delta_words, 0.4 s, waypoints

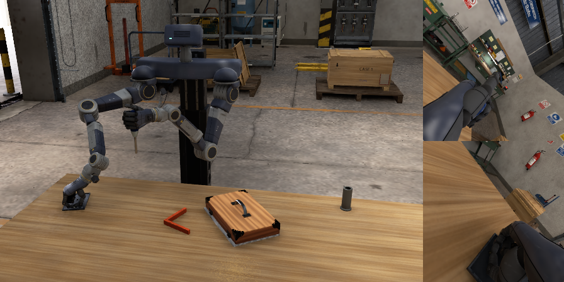R -620 948 1681, -9 100 -4, -93 -9 -35, 0, tips 17 38 105, 19 52 107, 6 44 74, -10 40 65, -21 39 59. L -389 524 1715, -99 -10 1, 1 0 100, 0, tips 65 -95 79, 21 -41 77, 5 -38 76, -11 -37 75, -29 -47 76. Base. Camera 946, 0 35 93, 100 1 0

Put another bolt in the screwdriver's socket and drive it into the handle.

R away 1 tipaway 0t501504499i501496498m500500495r500500496l501500496 L right 0 tipaway 0t500500500i500500494m500498493r499498494l500500499 B500500500
